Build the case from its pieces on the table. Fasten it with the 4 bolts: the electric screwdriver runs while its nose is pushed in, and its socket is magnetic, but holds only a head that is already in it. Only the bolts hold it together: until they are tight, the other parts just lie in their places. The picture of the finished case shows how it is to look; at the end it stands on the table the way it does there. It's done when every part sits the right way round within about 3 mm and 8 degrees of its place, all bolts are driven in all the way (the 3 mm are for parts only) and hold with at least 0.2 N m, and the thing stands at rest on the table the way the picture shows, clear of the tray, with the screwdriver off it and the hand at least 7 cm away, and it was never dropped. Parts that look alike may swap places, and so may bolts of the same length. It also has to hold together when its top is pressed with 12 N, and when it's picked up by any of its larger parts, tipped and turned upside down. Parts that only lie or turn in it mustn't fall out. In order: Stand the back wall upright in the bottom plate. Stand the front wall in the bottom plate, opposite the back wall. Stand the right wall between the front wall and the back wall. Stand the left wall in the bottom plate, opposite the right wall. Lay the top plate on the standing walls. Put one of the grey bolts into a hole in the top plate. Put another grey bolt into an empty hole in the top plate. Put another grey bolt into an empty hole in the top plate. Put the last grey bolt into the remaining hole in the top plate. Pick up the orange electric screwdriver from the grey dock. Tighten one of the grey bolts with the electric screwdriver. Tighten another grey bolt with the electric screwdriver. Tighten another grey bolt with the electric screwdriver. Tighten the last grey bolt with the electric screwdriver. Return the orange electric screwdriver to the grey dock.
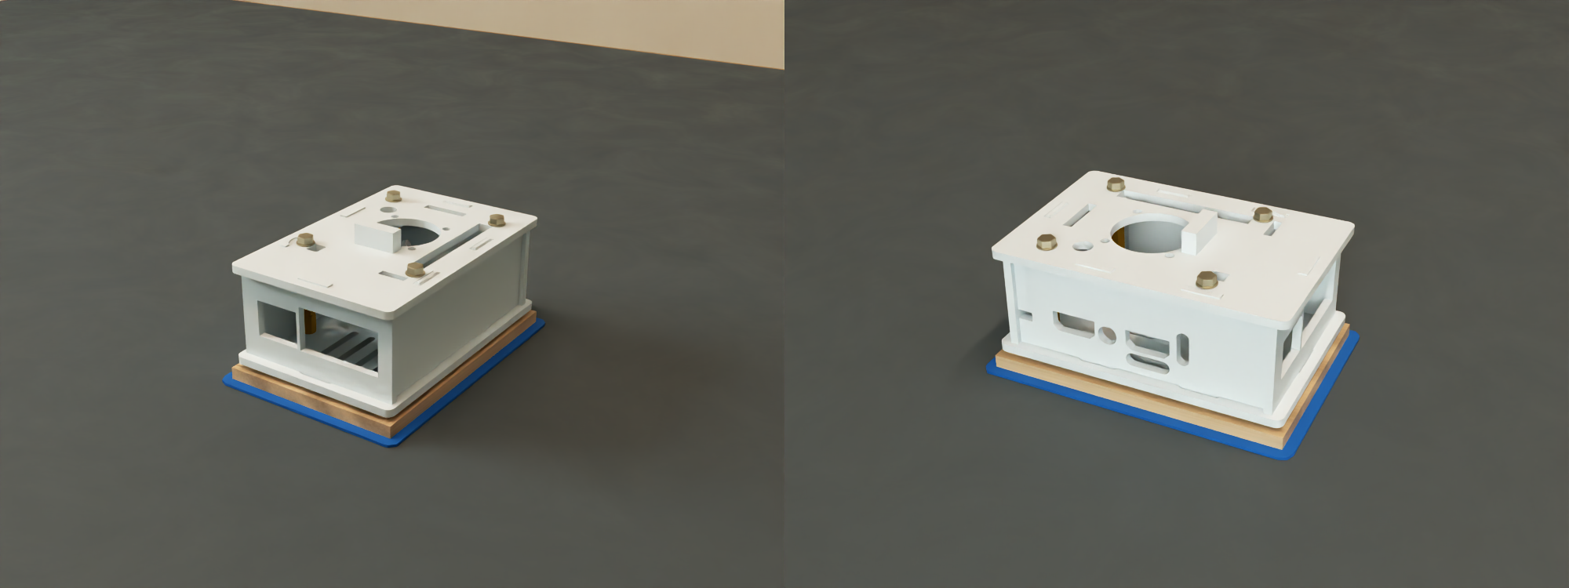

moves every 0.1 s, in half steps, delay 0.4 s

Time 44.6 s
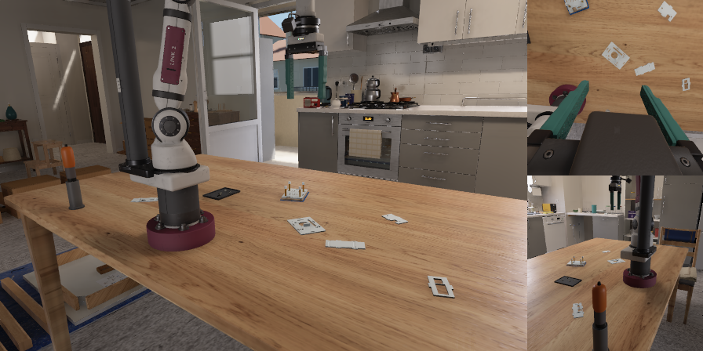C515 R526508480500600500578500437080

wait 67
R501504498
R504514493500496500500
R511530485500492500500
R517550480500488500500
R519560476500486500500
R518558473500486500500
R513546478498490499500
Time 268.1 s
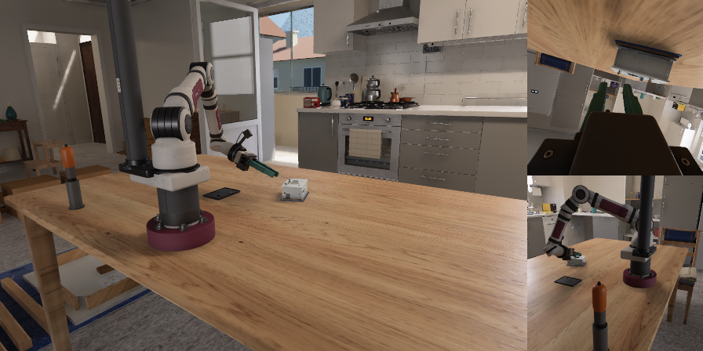C515 R506573539578541453542522588030

R470502512496486539500
R470502512499486538500
R473504510500486532500
R477504508500488528500
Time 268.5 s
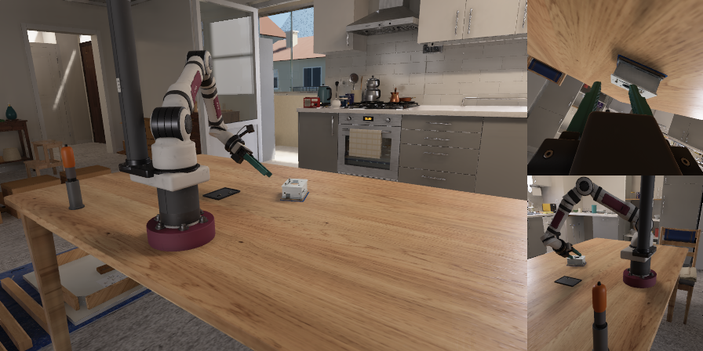C515 R501573541568558455529536589049

R480504507499490525505
R476506509502486529500
R467506513502480536500
R468506511504480533500
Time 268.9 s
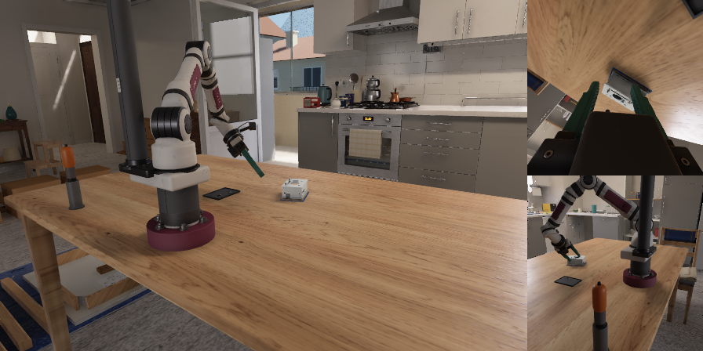C515 R495573543556573461509542590049

R476504509504484525497
R477506508505486524500
R476506509507484525500
R471510511507480527500
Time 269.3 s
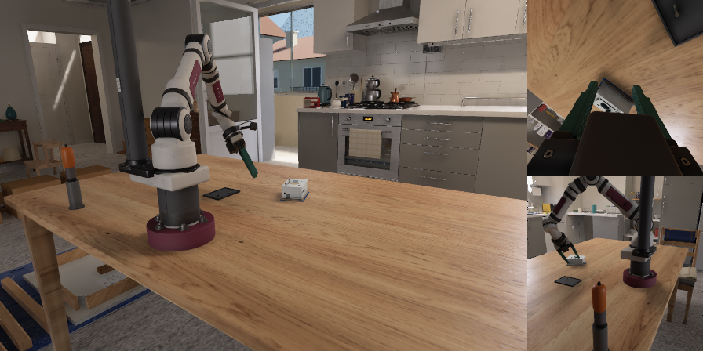C515 R489575545543584467490541590054

R467512513509476528500
R472508512508480523500
R480506507506484517500
R474508508508482518500
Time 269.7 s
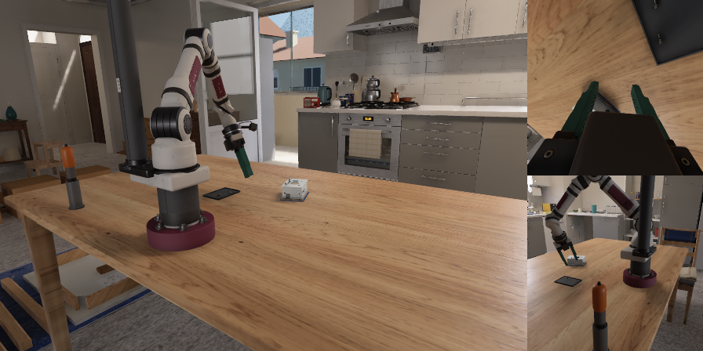C515 R484576547531592474472535590051

R465512512512476523500
R465514512513476521500
R471512511512480516500
R476510509511482513500
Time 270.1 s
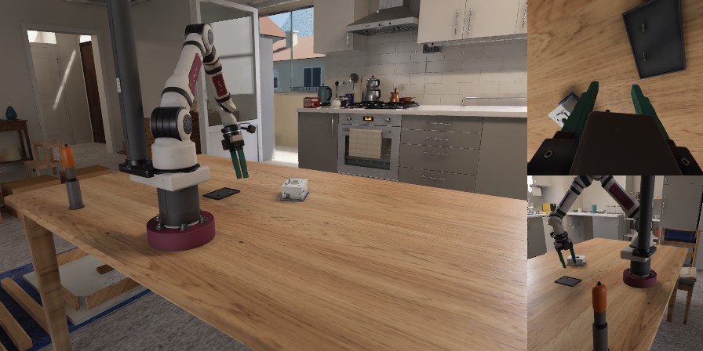C515 R479578550519597483454524585051

R477512508509484512500
R480520507508486509500
R485526505507488508500
R491526504504492505500
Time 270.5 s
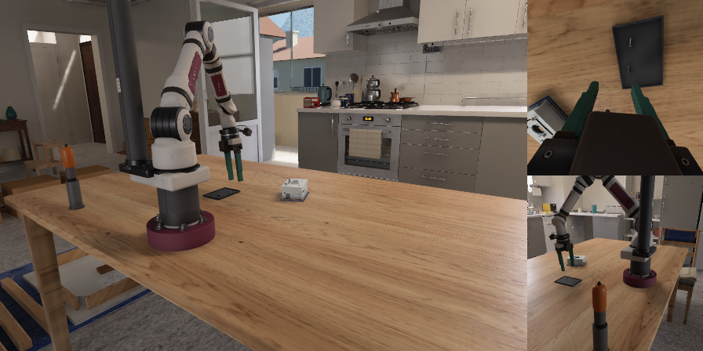C515 R472580552507599493438510578051

R496524500
R498516499
hold
hold
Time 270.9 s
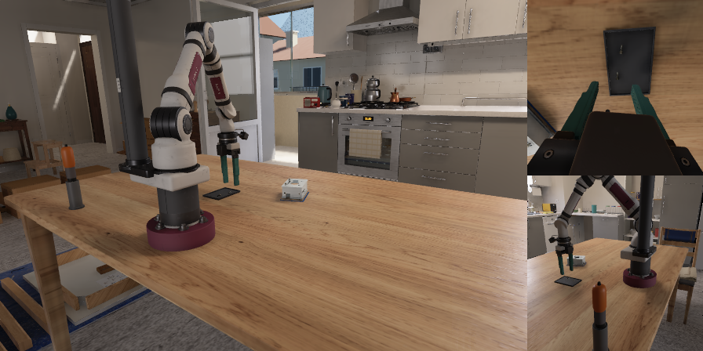C515 R468585554501600499430501571051

hold
hold
hold
hold
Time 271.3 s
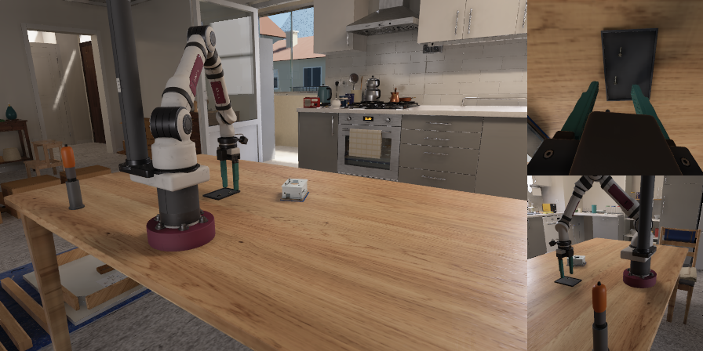C515 R467588554500600500429500570051

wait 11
R500500500500500500460
hold
hold
hold
hold
hold
R500504500
R498510499
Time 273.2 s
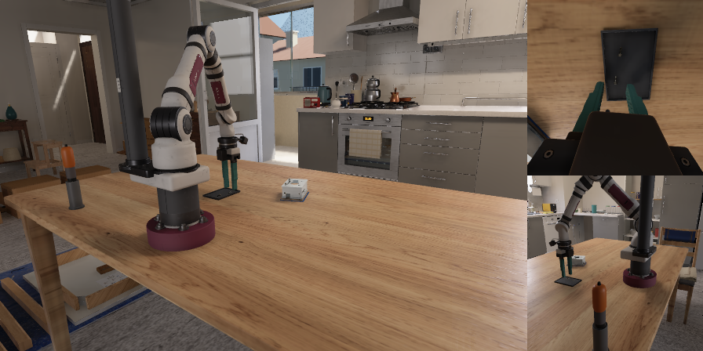C515 R467588554500600500429500570027

R497514498
R498514499
R500514500
R500512500
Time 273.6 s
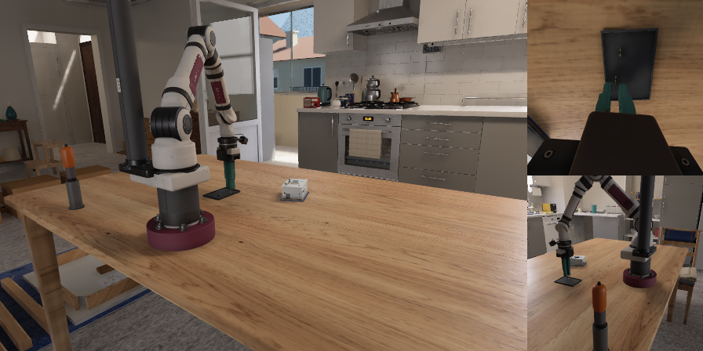C515 R467588554500600500429500570011

R500508500
R500508500500500500490
hold
hold
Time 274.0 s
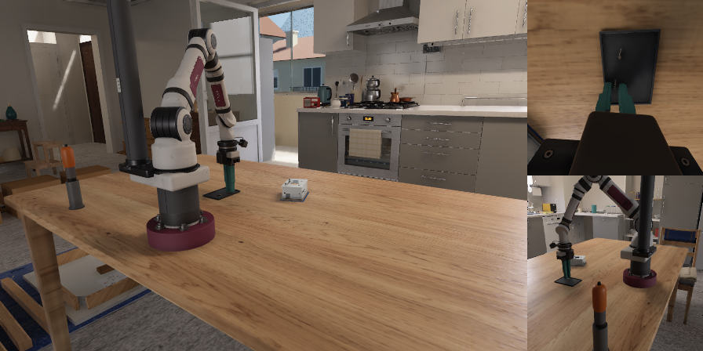C515 R467591553500600500429500570011

hold
hold
hold
hold
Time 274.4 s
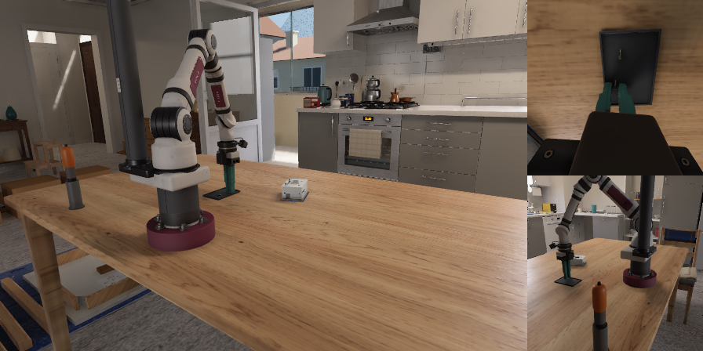C515 R467591553501600499429501570007

hold
R496508502
R494506506
R491506508
R490508510
R492508509502500504514
R497506505501500503504
hold
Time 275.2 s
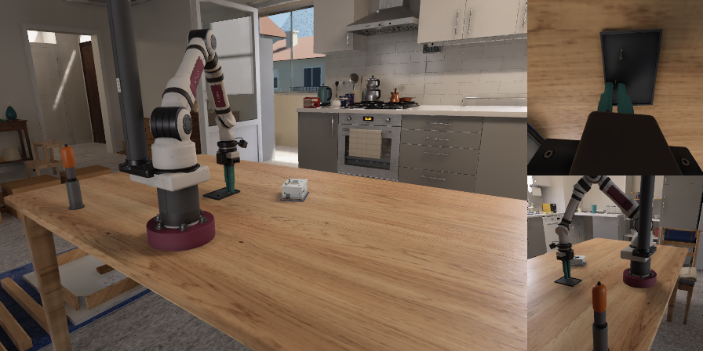C515 R467591553501600499429502570007

R502502501
R503500502
R503500502
R502502501
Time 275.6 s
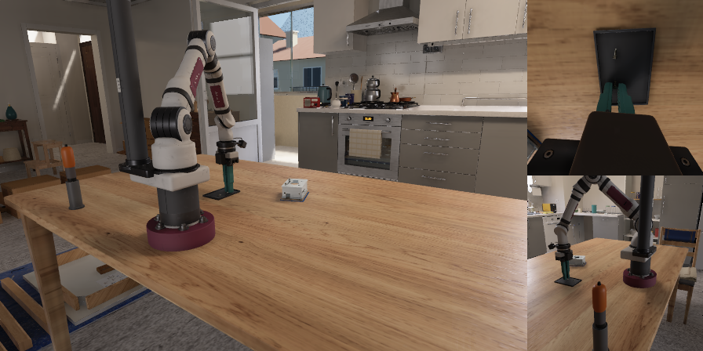C515 R466592555500600499429500570016

R502502501
R502502501501500498490
hold
hold
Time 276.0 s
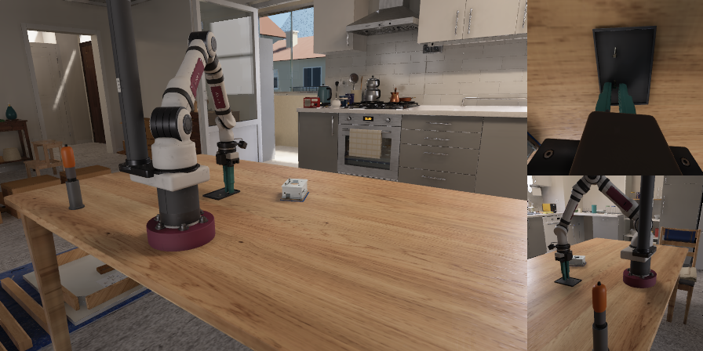C515 R466592555500600500429500570011

R500502500
hold
hold
hold
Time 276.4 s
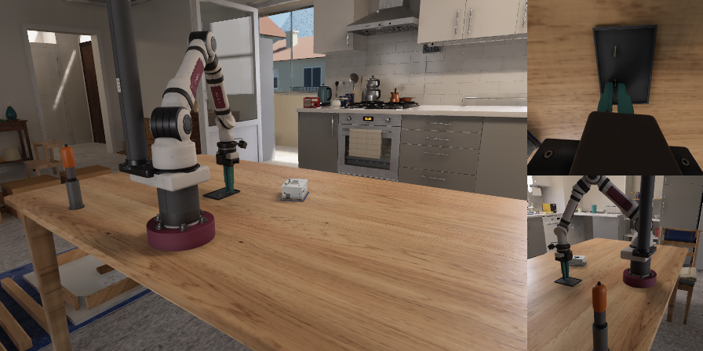C515 R466592555500600500429500570006

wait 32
R500492500
R500482500
R503470499
R508462498498502499500
R516464493496510495500
R526468492496516491500
R542472487495524485500
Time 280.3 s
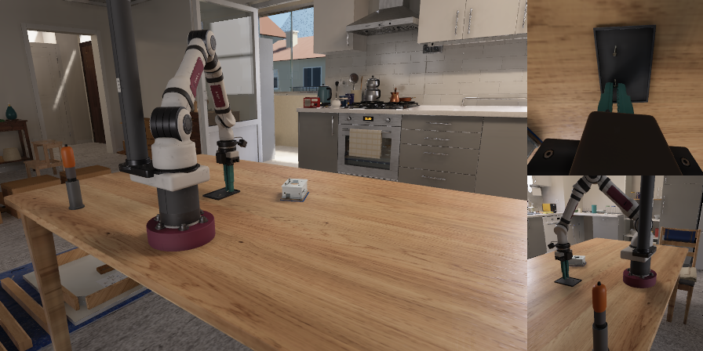C515 R466590555500600500429500570006

R557474482491532479500
R555476481492532477500
R546482485493526480500
R535488488496520484500
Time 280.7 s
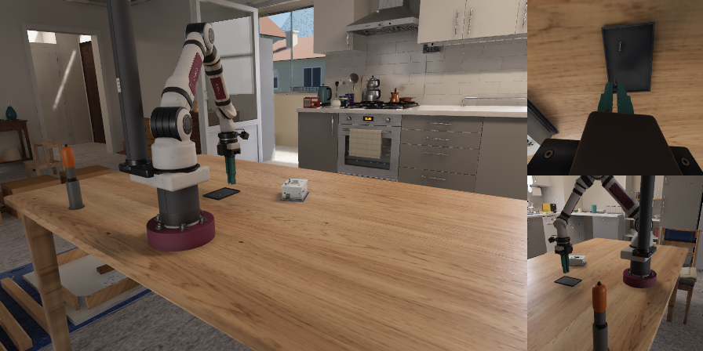C515 R470583554503600499434503575006

R529490489497518485500
R536488486497520482500
R545484482497526477500
R542486483497524477500
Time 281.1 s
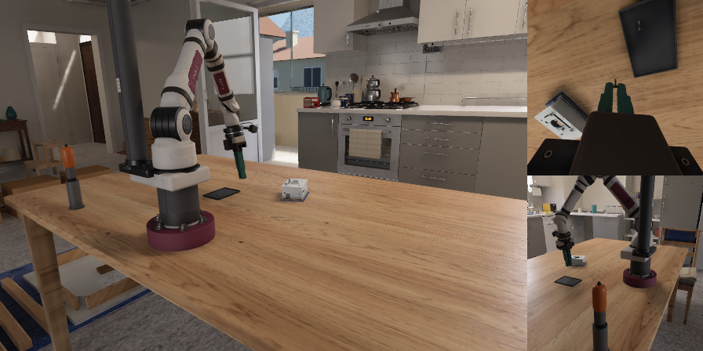C515 R480578551516598492452515586006

R532490489498518483500
R531490490498516483500
R535488488499520478500
R540488486499522474500
